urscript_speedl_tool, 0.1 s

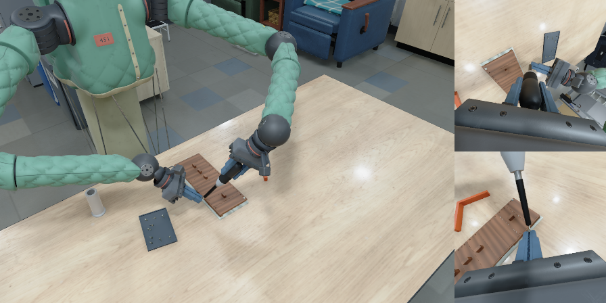R -119 866 779, 74 68 -2, -3 1 -100, 2. L -9 738 765, -59 81 7, -81 -58 -7, 32. Base. Camera 1693, -2 65 76, 100 2 0

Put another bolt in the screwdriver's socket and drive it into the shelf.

speedl(in_tool([0.000, 0.000, 0.000, 0.00, 0.00, 0.00]), a=5) # right
rq_move(254) # right
speedl(in_tool([-0.003, 0.003, 0.000, -0.01, 0.03, 2.20]), a=5) # left
rq_move(255) # left
set_base([0.000, 0.000, 0.00])
